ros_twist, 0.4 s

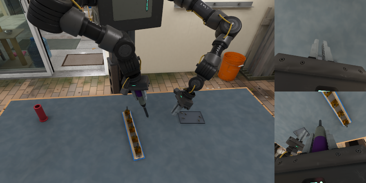R 468 -88 254, 0 28 -96, -57 -79 -23, 31. L 482 112 88, 0 -48 -87, -96 25 -14, 12. Camera 1005 -327 777, -71 29 -64, 37 93 1

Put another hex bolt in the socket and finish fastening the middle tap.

right_twist: {linear: {x: -0.026, y: -0.029, z: -0.002}, angular: {x: -0.33, y: 0.25, z: -1.22}}
right_gripper: {position: 0.000}
left_twist: {linear: {x: 0.006, y: 0.153, z: -0.035}, angular: {x: 0.85, y: -0.18, z: -0.60}}
left_gripper: {position: 0.012}
